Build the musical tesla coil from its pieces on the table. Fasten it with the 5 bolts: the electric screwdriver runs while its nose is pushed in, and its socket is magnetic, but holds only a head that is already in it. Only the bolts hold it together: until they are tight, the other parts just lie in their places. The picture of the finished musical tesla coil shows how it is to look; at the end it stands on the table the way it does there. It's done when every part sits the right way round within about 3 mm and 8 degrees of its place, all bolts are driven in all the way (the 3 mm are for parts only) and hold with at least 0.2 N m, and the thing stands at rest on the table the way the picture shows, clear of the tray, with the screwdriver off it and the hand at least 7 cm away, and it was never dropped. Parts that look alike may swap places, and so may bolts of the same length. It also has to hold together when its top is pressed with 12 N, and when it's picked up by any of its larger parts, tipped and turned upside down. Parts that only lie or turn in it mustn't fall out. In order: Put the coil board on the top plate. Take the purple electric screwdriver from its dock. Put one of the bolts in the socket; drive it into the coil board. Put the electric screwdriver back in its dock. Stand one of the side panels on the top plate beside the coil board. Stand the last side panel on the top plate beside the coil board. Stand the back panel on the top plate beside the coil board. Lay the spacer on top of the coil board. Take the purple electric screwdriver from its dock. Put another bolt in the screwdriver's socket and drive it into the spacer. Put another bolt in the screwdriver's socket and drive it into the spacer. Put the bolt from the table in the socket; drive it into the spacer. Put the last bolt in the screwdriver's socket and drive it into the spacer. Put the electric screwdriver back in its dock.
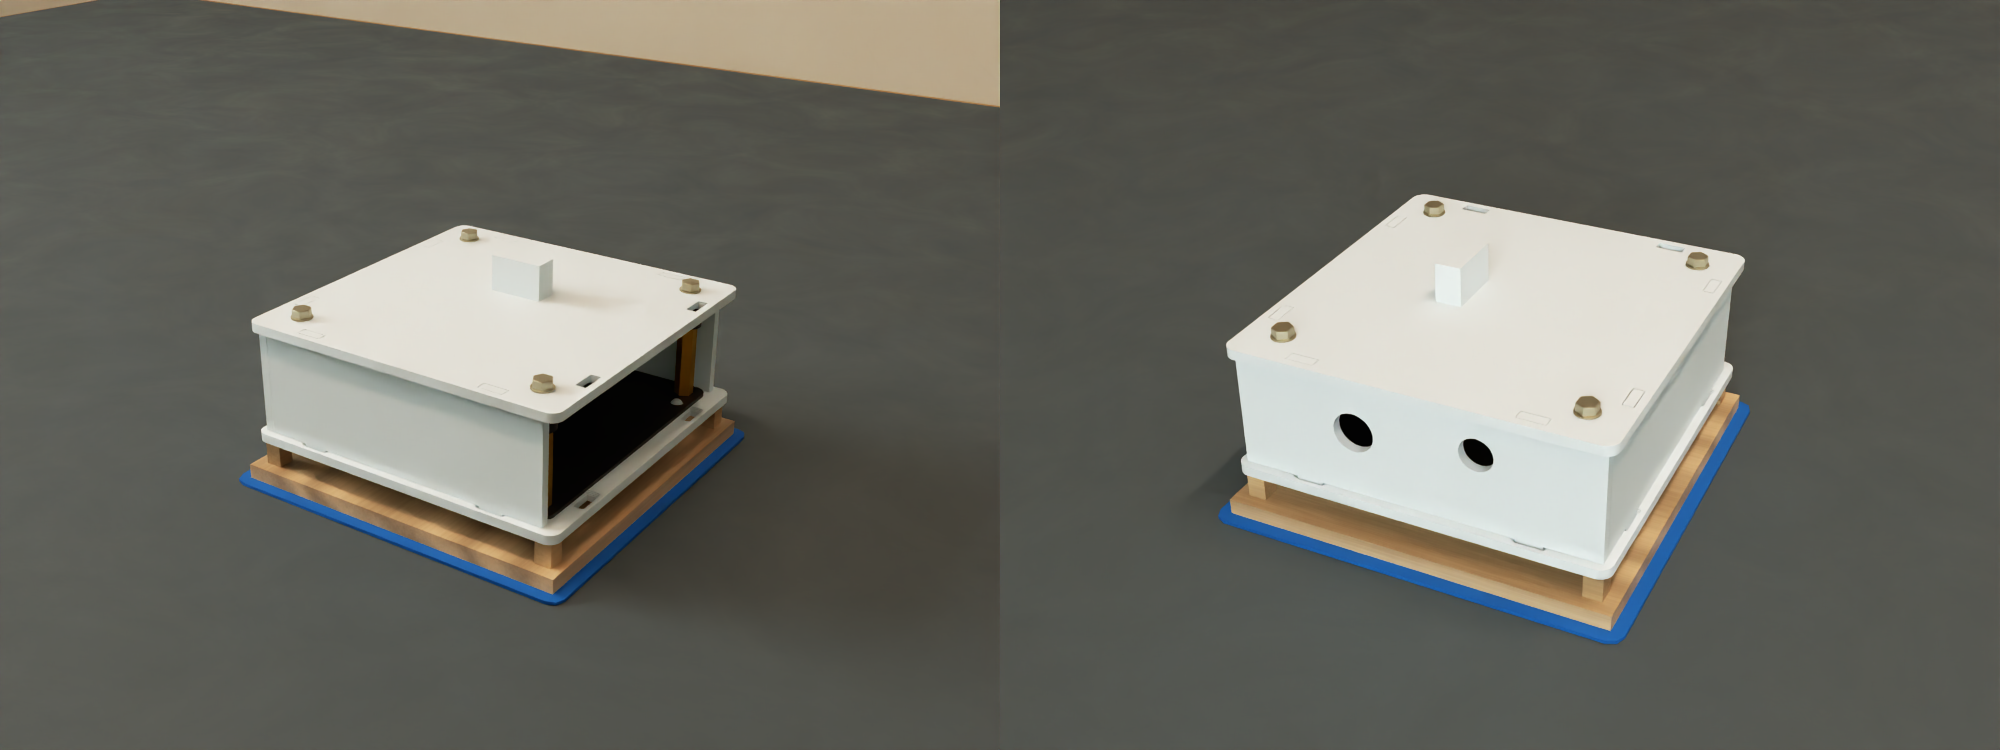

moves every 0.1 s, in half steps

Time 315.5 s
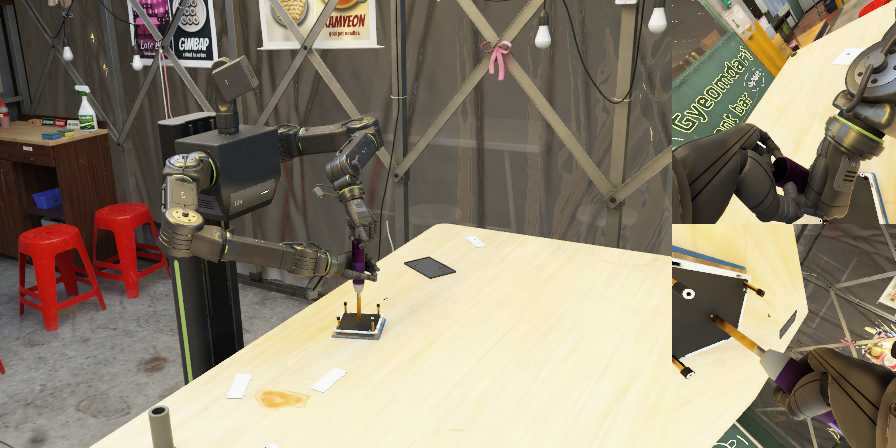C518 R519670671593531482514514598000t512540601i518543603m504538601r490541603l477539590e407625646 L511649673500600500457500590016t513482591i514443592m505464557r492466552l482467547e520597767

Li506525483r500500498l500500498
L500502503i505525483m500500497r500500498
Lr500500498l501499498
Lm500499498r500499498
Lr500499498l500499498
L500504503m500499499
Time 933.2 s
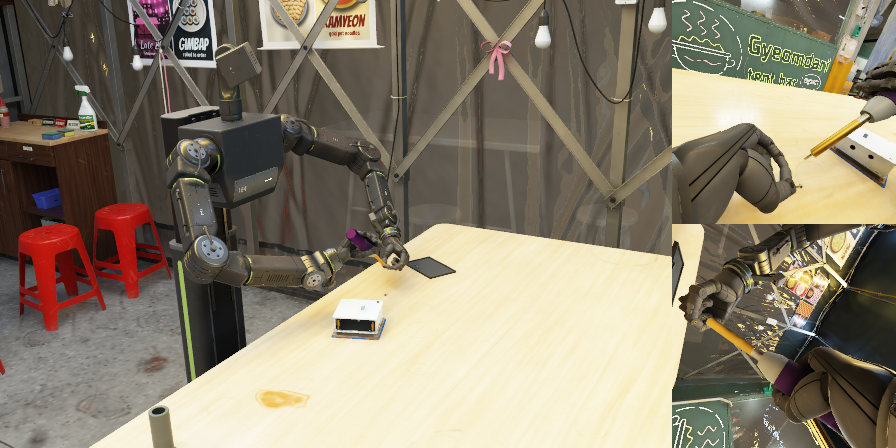C518 R526662705598505479519435574000t513538601i518541604m505537601r490540602l477539590e417648662 L534690733455560434417500556000t515465590i516457591m506463554r492464548l482466544e521631840

hold
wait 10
Rl500498500
hold
hold
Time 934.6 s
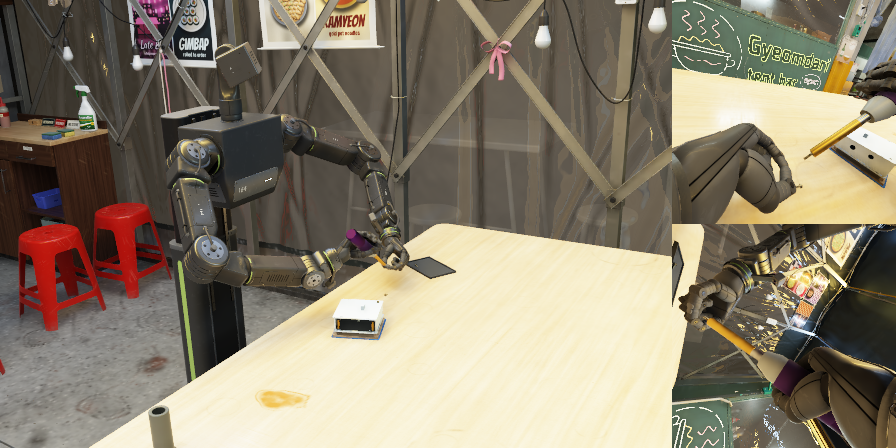C518 R526662705598505479519435574000t513538601i518541604m505537601r490540602l477538590e417648662 L534690733455560434417500556000t515465590i516457591m506463554r492464548l482466544e521631840

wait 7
Rt504525486
R496496498497500503500 L497492497501502499500t500500499i500500499m500500501r500500501
R495494494493498504500 L493480493503504494500t498510502i498489502m500499503r500500502l500500502
R489488488486496508500r500499500 L486460483509508489500t497521502i497478501m500501506r500502505l500501503
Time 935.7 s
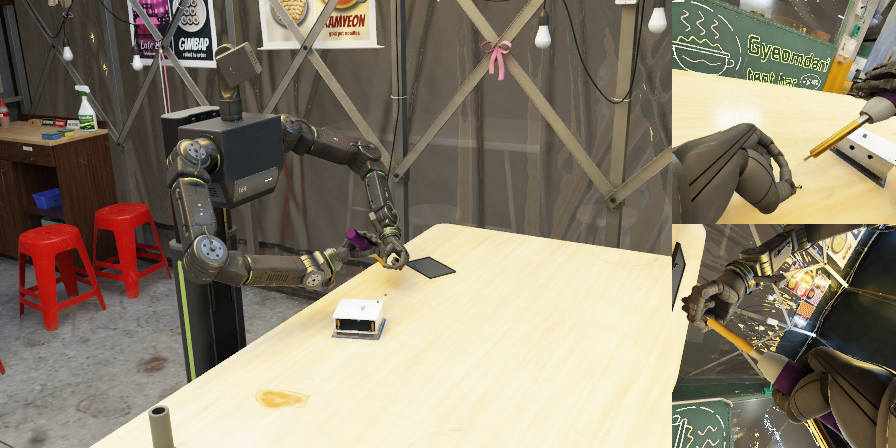C518 R525662705598505479520436574000t513538601i518541604m505538601r490540602l478538590e416648661 L533689732455560434418500557000t515467590i516455591m506462555r492464549l482466544e521630840

R484482480478494512500 L478438468516512482500t497522502i497477501m500501504r500501503l500501505
R477476472470494517500 L472416458521516475500t499516500i498484499m500500505l500501504
R473474465464492520500l499498499 L466400452524518472500t499509499m500500503r500500502l501501502
R470472462460490521500 L463392452526520470500t500504499l500500501e549384438
